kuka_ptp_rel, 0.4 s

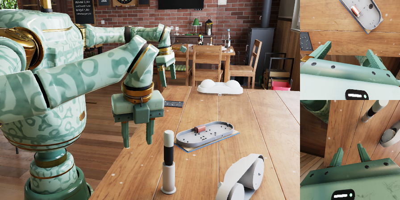R joints 67 72 -53 113 135 -119 -30, 409 -347 251, -5 18 -98, 95 31 0, 45. L joints 92 53 -83 110 116 -108 69, 489 249 247, 15 -1 -99, -37 -93 -5, 110. Torso joints 332. Base. Camera 480 -902 542, -7 94 -32, 100 6 -2

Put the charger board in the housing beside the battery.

R: PTP_REL {A1 0.05, A2 -0.14, A3 -0.04, A4 -0.14, A5 0.00, A6 -0.10, A7 0.05}
L: PTP_REL {A1 -0.05, A2 -0.05, A3 0.01, A4 -0.18, A5 -0.03, A6 0.03, A7 -0.14}
SET_base({forward -21.4, left -81.3, turn_left -4.99})
